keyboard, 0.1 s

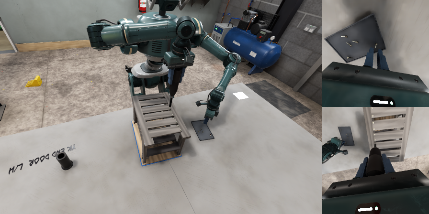R 98 361 553, 0 100 0, -91 0 -42, 37. L 359 704 642, 0 100 0, 38 0 92, 12. Base. Camera 735, 7 69 72, 99 -10 0

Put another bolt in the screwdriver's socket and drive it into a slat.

R> f1 x36
